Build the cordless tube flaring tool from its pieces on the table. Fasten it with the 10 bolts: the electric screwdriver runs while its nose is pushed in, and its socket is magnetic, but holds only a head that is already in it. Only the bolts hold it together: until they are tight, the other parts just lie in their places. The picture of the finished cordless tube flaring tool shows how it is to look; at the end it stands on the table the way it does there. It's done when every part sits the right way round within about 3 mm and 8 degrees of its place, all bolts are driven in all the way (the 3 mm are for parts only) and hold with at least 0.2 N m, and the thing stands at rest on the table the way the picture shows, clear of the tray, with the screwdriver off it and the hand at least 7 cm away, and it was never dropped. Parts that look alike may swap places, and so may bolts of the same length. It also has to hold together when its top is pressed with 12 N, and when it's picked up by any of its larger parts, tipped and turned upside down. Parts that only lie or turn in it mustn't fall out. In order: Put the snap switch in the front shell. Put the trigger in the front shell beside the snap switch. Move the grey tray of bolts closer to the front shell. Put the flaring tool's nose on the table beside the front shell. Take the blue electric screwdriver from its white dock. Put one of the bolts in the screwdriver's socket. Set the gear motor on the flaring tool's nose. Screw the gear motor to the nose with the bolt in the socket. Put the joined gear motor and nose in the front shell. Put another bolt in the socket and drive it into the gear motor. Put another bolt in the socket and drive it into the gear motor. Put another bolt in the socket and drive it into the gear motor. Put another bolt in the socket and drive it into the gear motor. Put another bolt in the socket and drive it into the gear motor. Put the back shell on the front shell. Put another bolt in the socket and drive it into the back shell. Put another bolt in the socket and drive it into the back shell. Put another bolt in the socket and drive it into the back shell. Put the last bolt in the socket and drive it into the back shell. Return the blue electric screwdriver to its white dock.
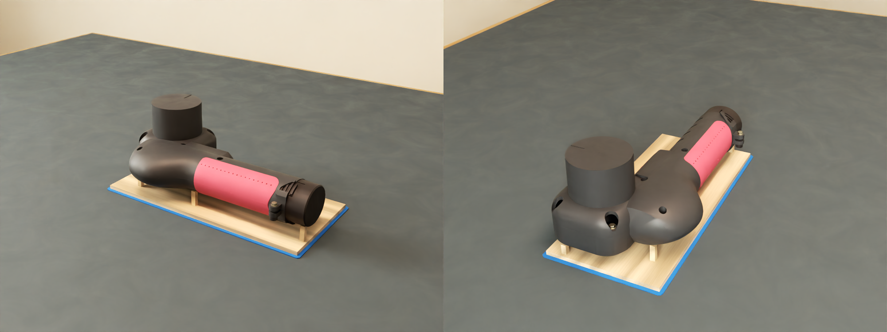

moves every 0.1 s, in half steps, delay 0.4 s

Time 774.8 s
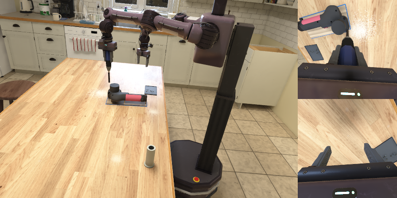C529 R501651665499600500576501435084e570555675 L445617575505600505404503529032e508542538

R529524410500530500500
R527524410498530500487
R527524410498530498500e477524472
R529524410500530498486
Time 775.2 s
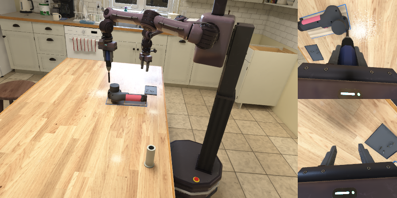C529 R506656648499600500561501421048e570559675 L445617575505600505404503529032e508542538

R529524410500532500500
R525532424500528500495
R519544448500518500500
R511546472500510500500
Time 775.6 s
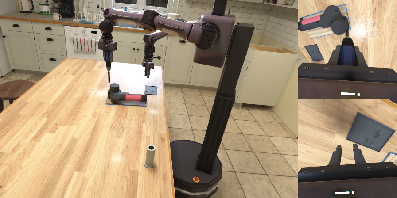C529 R512662628500600500541500409022e567565670 L445617575505600505404503529032e508542538

R506538489
R504524497
hold
R502500500
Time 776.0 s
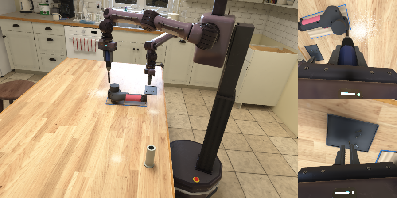C529 R516670613500600500524500403010e563573663 L445617575505600505404503529032e508542538

hold
hold
hold
hold
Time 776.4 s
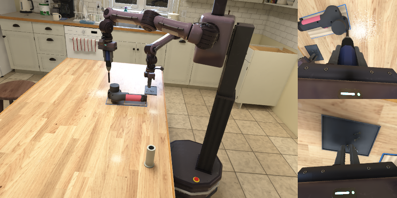C529 R516675612500600500523500403010e563576661 L445617575505600505404503529032e508542538

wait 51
R502508500
R502520500
R504524499498498500500
R502522500
R502518500
R502512500
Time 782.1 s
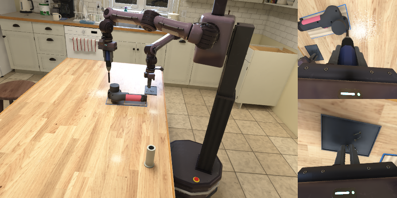C529 R516677612500600500523500403010e563576661 L445617575505600505404503529032e508542538

R502506500
hold
hold
R502504500500500500489
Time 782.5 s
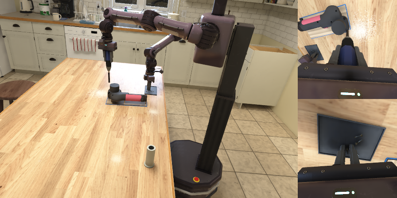C529 R516681612500600499524499403010e563579660 L445617575505600505404503529032e508542538

hold
hold
hold
hold
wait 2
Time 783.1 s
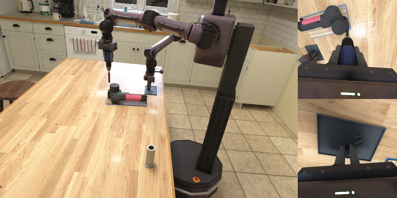C529 R516681612500600499525499403010e563579660 L445617575505600505404503529032e508542538

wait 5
R504500497
R504492497
R506488499e496490503
R507490505
R509496506
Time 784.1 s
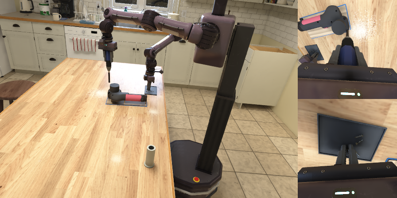C529 R516681613500600500524500403006e563579660 L445617575505600505404503529032e508542538

R509506503
R504510501500500500515
R502504500500500500505
hold
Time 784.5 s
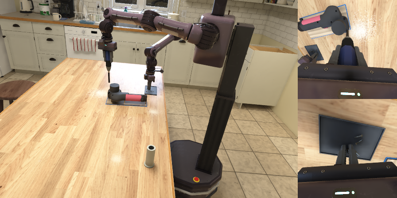C529 R517680613500600499524499403006e563578661 L445617575505600505404503529032e508542538

hold
hold
hold
hold
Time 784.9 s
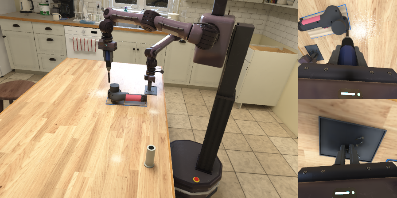C529 R517681613500600499524499403017e563578661 L445617575505600505404503529032e508542538

hold
R500498500
R491498497
R485498495
R485500495
R489502498
R496502499500500502500
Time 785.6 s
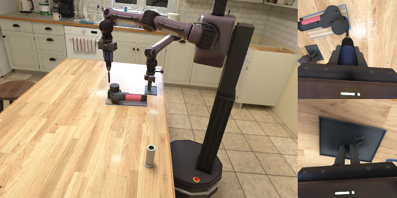C529 R517681613500600499524499403011e563578661 L445617575505600505404503529032e508542538

hold
hold
R500502500500500500489
hold
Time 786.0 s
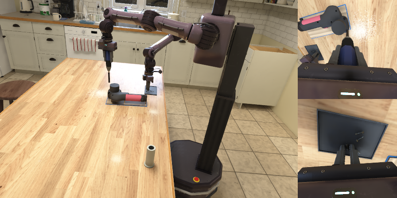C529 R514681612500600499524499403011e562579658 L445617575505600505404503529032e508542538

hold
hold
hold
hold
